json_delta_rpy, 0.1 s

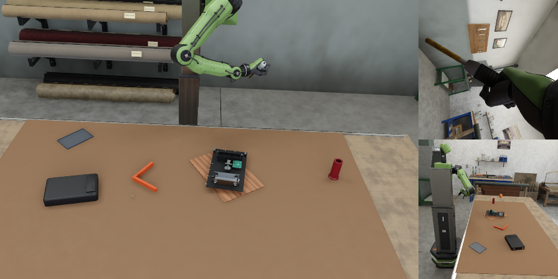R 312 -190 1025, 89 -5 -44, 32 76 57, 0, tips 35 63 103, 20 37 69, 6 37 68, -10 34 62. Base. Camera -70 -2013 1953, 4 80 -60, 100 -1 4

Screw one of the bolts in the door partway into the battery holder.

{"arm": {"position": {"x": -2.3, "y": -5.2, "z": -8.2}, "rotation": {"roll": -4.0, "pitch": 0.9, "yaw": 0.4}}}
